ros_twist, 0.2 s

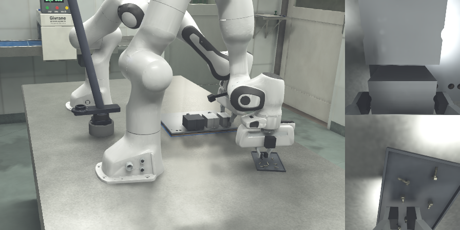R 477 -434 27, 0 0 -100, 98 -21 0, 10. L 518 -96 53, -21 1 -98, 7 100 0, 75. Camera -304 -1487 591, 36 88 -32, 93 -37 3

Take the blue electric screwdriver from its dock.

right_twist: {linear: {x: 0.002, y: 0.002, z: -0.008}, angular: {x: 0.00, y: 0.00, z: 0.10}}
right_gripper: {position: 0.010}
left_twist: {linear: {x: 0.003, y: 0.000, z: 0.024}, angular: {x: 0.00, y: 0.00, z: 0.00}}
left_gripper: {position: 0.075}
